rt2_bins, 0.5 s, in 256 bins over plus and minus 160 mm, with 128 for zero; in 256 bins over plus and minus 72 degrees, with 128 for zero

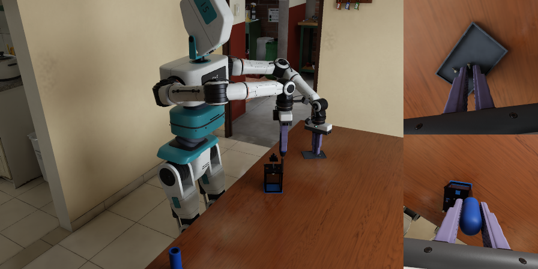R 505 -44 992, 1 1 -100, 49 -87 0, 32. L 514 384 777, 0 0 -100, -98 19 0, 11. Base. Camera 1050 -1384 1700, -53 74 -41, 82 56 -5

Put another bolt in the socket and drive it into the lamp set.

0 128 128 128 128 128 128 212 129 128 126 128 128 132 234 128 128 128
